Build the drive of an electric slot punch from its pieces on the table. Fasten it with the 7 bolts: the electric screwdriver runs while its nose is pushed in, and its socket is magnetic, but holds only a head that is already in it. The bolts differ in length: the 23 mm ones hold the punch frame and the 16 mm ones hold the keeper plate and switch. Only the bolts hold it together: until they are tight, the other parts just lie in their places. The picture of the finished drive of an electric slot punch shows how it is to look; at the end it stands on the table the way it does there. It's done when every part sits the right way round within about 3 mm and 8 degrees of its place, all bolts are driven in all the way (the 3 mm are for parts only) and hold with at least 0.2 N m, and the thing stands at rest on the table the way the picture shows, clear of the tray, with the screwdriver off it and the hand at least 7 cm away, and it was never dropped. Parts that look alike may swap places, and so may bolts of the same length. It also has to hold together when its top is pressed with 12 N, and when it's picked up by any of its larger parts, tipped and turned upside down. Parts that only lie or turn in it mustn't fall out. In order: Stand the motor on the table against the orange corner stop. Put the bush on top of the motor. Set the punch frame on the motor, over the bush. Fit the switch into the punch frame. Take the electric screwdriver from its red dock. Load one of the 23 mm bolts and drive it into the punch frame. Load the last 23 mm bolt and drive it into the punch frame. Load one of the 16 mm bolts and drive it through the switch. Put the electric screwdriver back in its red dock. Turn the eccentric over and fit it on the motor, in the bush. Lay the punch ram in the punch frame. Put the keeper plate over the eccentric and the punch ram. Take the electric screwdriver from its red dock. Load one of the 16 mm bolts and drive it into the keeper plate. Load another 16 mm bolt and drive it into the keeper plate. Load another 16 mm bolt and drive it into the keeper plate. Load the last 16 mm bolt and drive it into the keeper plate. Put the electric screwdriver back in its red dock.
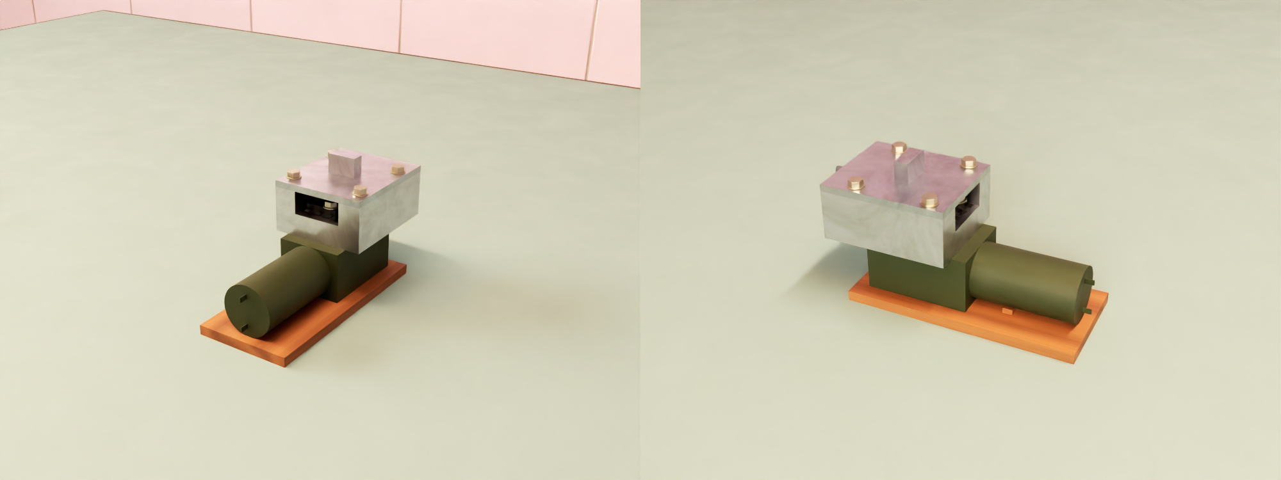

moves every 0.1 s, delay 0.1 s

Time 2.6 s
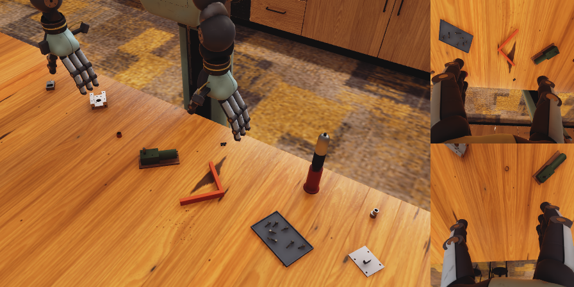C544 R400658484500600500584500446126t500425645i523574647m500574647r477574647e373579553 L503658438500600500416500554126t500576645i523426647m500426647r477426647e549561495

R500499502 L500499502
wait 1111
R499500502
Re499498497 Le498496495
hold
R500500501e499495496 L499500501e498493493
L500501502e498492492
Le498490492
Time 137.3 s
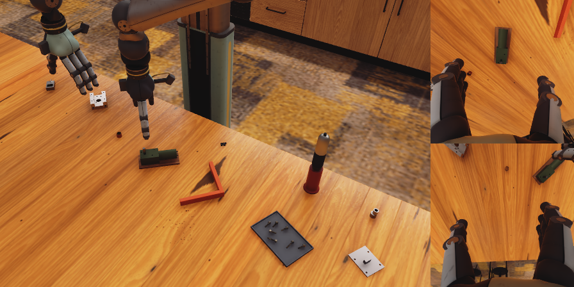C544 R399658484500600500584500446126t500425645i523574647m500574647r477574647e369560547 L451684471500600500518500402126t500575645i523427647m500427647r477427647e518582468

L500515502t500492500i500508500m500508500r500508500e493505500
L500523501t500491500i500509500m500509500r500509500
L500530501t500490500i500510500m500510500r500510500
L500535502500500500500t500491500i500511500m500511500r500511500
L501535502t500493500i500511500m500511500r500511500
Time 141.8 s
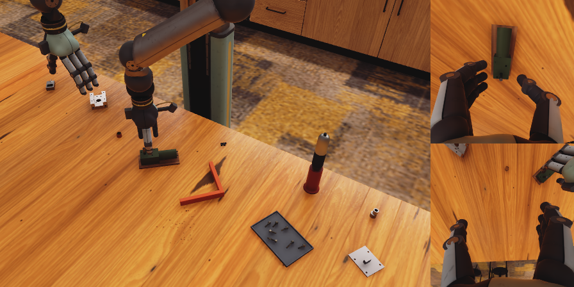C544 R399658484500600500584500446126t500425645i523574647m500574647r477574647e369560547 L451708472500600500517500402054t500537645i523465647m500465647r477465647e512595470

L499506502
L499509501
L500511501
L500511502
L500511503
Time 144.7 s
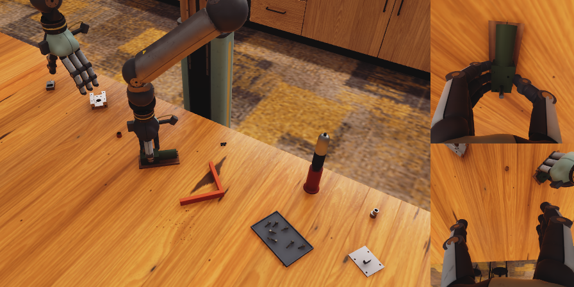C544 R399658484500600500584500446126t500425645i523574647m500574647r477574647e369560547 L451720472500600500517500402034t500527644i523475646m500475646r477475646e509602473

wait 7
L500497502
L500495502
L500491501
L501487499e498491498
L505484495500499499500
L510483491
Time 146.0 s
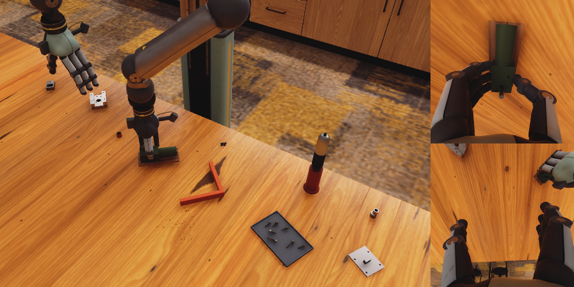C544 R399658484500600500584500446126t500425645i523574647m500574647r477574647e369560547 L451715471500600500518500402034t500527644i523475646m500475646r477475646e510598472

L517486484500498500500
L522489477500498500500
L528494471500498500500
L530497468500497500500
L532497466500497500500
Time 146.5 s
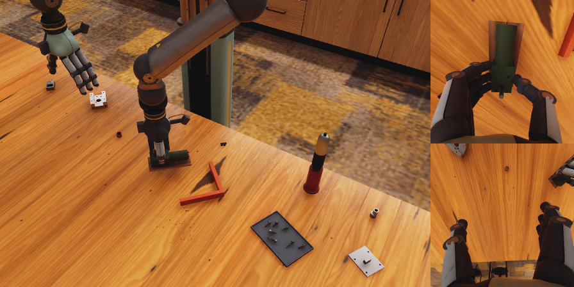C544 R400658484500600500584500446126t500425645i523574647m500574647r477574647e369560547 L464711458500600500522500403034t500527644i523475646m500475646r477475646e522594470

L531497468499497500500
L528499471499497500500
L524502475e504498500
L518503481500498500500
L513503487
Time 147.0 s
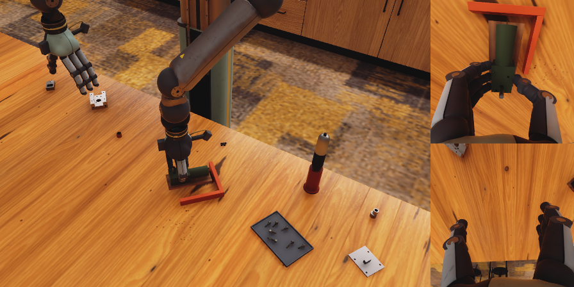C544 R400658484500600500584500446126t500425645i523574647m500574647r477574647e369560547 L478712442500600500527500404034t500527644i523475646m500475646r477475646e528592471

L507503494
L502501498
hold
hold
hold
hold
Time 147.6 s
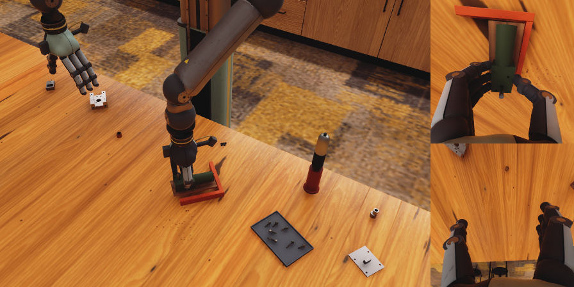C544 R399658484500600500584500446126t500425645i523574647m500574647r477574647e369560547 L480714440500600500527500404034t500527644i523475646m500475646r477475646e529593471

hold
hold
hold
hold
hold
hold
hold
hold
hold
hold
hold
hold
hold
hold
hold
Lr500514496
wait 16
L500499502
L499500502
L499501501
L499504501501500499500
L498506502
L498507502
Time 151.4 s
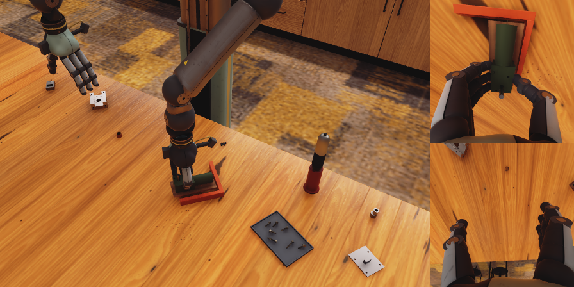C544 R400658484500600500584500446126t500425645i523574647m500574647r477574647e369560547 L480716440501600501527501404034t500527644i523475646m500475646r477475646e526595471

L499507502
L500505502
L500503502
L500501502
hold
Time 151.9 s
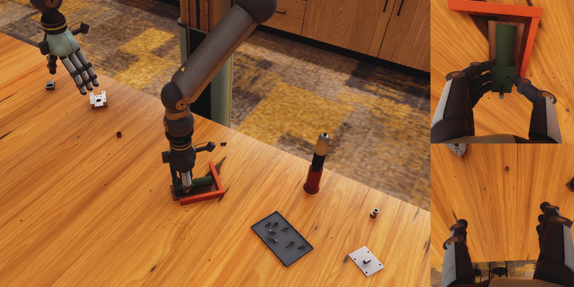C544 R400658484500600500584500446126t500425645i523574647m500574647r477574647e369560547 L479719440501600501527501404034t500527644i523475646m500475646r477475646e525597471

hold
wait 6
L500499501
L500500502
L499501502
L499501502
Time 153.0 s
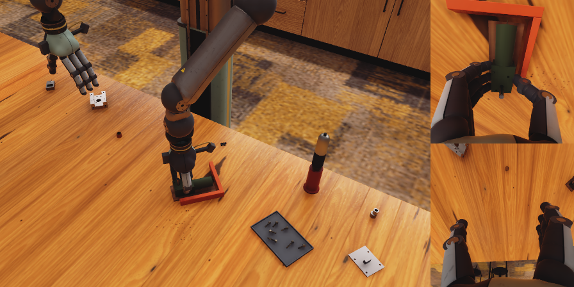C544 R399658484500600500584500446126t500425645i523574647m500574647r477574647e369560547 L479720440501600501527501404034t500527644i523475646m500475646r477475646e524597471

L500501501
L501502502
L500498502
Lm500513497
hold
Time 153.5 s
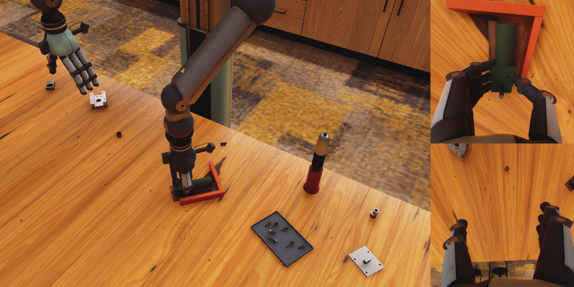C544 R399658484500600500584500446126t500425645i523574647m500574647r477574647e369560547 L479720441501600501527501404034t500527644i523475646m500475646r477475646e524598472

L500498501
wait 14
Lm500513496
hold
hold
hold
hold
hold
hold
hold
hold
Li500513497
hold
hold
hold
hold
hold
hold
hold
Li500513496
hold
hold
hold
hold
L501499501
L502499500
L503499500
L503499499
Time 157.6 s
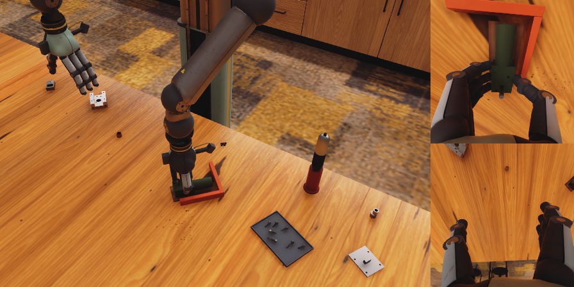C544 R399658484500600500584500446126t500425645i523574647m500574647r477574647e369560547 L480720440501600501527501404034t500527644i523475646m500475646r477475646e525598472

L503499499
L503499499500501500500
L504499499
L504499499
L503500500
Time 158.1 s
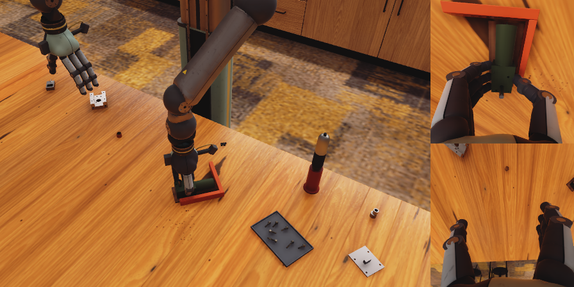C544 R399658484500600500584500446126t500425645i523574647m500574647r477574647e369560547 L481720439501600501526501404034t500527644i523475646m500475646r477475646e525597472

L502500500t500478492
hold
L502501501
hold
hold
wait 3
